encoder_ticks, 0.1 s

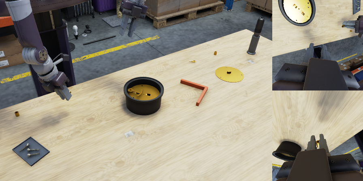R joints -6 51 46 70 60 22 5, 431 -79 855, -1 32 -95, -84 -52 -17, 14. L joints 16 31 18 107 37 36 -64, 415 212 1048, 0 -36 -93, -26 -90 35, 25. Torso joints 855. Base. Camera 1266 -262 1517, -67 41 -62, 52 85 0
1985,2632,2571,2840,2730,2294,2101,14,2233,2406,2250,3265,2470,2456,1325,25,855,0,0,2048

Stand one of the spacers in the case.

2000,2599,2602,2842,2816,2360,2101,0,2189,2426,2301,3244,2612,2460,1186,25,855,0,0,2048
